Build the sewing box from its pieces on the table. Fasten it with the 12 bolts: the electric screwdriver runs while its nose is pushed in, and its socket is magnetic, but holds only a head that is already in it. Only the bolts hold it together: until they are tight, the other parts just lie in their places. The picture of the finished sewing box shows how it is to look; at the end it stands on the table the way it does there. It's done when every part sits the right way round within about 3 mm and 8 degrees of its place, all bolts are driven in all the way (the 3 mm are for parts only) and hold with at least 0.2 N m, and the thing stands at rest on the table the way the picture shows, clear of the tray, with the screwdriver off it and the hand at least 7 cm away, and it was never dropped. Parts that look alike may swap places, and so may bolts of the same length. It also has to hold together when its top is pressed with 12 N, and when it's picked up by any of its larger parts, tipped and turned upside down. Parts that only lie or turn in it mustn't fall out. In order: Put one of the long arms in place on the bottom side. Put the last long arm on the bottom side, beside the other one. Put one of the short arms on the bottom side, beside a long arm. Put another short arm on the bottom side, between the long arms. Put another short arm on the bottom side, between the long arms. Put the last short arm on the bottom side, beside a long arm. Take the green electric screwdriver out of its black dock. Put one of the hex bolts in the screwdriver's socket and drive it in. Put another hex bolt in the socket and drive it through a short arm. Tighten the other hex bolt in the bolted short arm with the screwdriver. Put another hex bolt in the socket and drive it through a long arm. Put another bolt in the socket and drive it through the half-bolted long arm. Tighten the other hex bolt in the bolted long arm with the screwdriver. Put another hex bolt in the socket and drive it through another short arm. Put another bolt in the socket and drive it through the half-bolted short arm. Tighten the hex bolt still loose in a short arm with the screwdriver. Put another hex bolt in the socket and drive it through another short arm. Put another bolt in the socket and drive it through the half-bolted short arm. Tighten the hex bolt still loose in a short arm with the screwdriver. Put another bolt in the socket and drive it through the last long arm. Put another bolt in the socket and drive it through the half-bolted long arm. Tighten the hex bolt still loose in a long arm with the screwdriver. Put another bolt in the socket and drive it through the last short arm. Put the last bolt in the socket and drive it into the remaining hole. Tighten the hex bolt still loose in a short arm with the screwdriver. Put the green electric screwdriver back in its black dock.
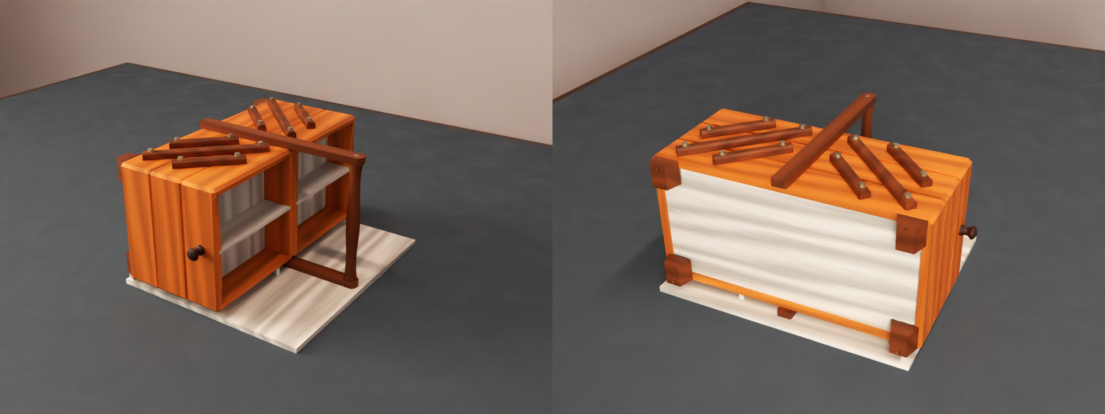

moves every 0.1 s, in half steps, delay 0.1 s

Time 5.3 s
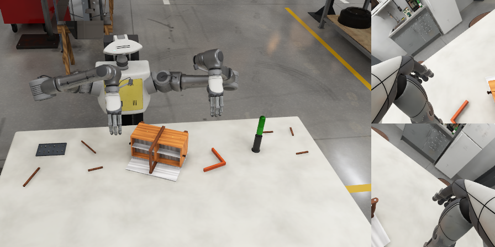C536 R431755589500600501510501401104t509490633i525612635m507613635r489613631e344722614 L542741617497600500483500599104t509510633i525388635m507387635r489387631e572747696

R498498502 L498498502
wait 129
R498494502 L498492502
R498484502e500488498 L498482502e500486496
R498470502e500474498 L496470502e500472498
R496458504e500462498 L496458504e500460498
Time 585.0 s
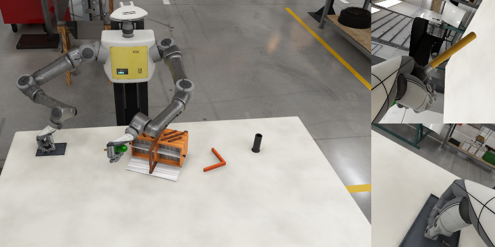C536 R329829622513597481402510484000t519544622i519557624m507547573r489545565e288771700 L434784553495574433586538535000t522436615i521459573m506461573r489464567e510748664

R500496500m500500502r500500501
R500492500 Lr500489492
R500488502
R502484504
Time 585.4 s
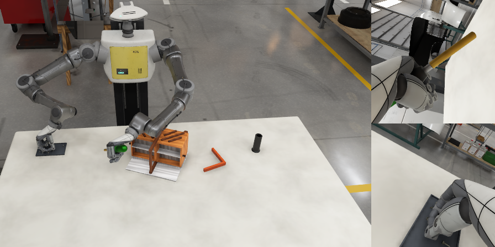C536 R329828622513597481402510484000t519544622i519557624m507547575r489545566e288771700 L434784553495574433586538535000t522436615i521459573m506461573r490464567e510748664

R502486504 Li501493487
R502488502
hold
Lr499490491
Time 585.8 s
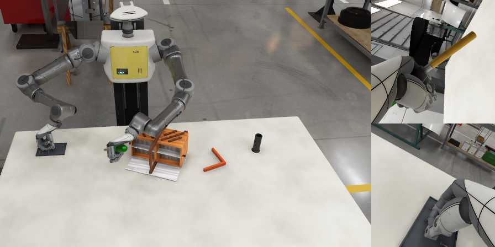C536 R329826622513597481402510484000t519544622i519557624m507547575r489545566e288770700 L434784553495574433586538535000t522436615i522459573m506461573r490464567e510748664

Lm501491489
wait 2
Lm500491489
R504496504t500501500i500498499m500500501r500499501
R505494508t500498500i500502499m499500502r500499503 Li501492488
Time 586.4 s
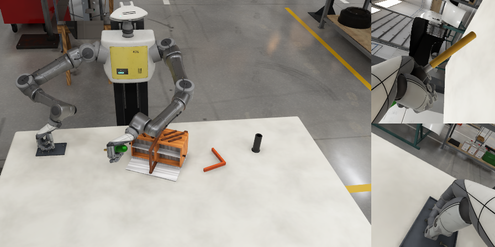C536 R329826622513597481402510484000t519544623i519557624m507547575r489544567e288770700 L434784553495574433586538535000t522436615i522459573m506461573r490464567e510748664

R507490516t499494500i499505500m499499504r500499505
R510488525i499506500m500499504
R510488525m500500502
R507490516m500501502
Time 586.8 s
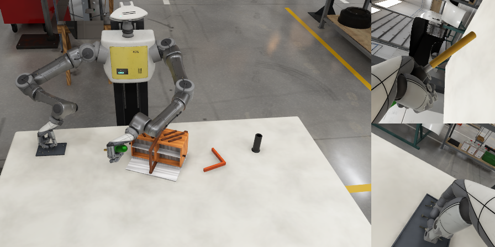C536 R331825626513597481402510484000t518539622i519563624m507546579r489543571e287770701 L434784553495574433586538535000t522436615i522459573m506461573r490464567e510748664

R504494506500498500500
Rm500500501
R502498502 Li500492488
Lm499491489
hold
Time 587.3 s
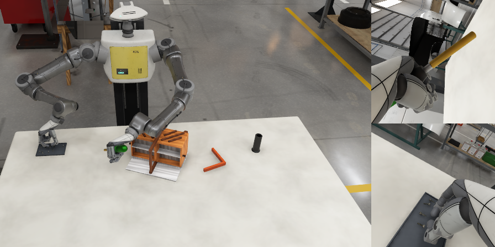C536 R331824627513597481402510483001t518538622i519564624m507547580r489544571e287769702 L434784553495574433586538535000t522436615i521459573m506461573r490464567e510748664

hold
hold
Lm500491489
Lr498489492
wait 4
Lr499490492
Li501492488
hold
hold
Lr500490491
Lm501491489
hold
hold
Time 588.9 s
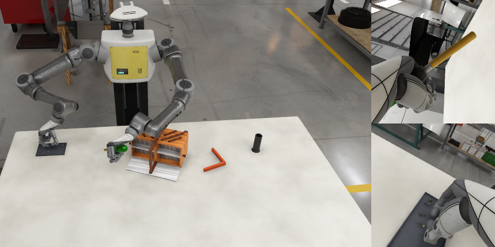C536 R331824627513597481402510483001t518538622i519564624m507547580r489544571e287769701 L434784553495574433586538535000t522436615i522459573m506461573r490464567e510748664

hold
R500498502t500501499i500498499 Lm500491489
R498500496500498500500t500503499i500497499m500500498r500500498
R497504490500494500500m500500497r500500497
R495508480500490500500i500498499m500500497r500500497
R495510478500490500500t500499501i500500501m500500502r500500502
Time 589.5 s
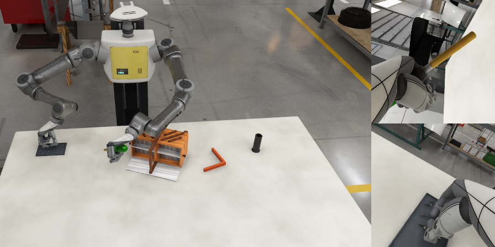C536 R330825625514597482402510480000t518541622i519561623m507547578r489544569e287769701 L434784553495574433586538535000t522436615i522459573m506461573r490464567e510748664

R497512486500492500500t500499501i500500501
R498512494
R500508500498498500500 Lr499489492
Lm499491489
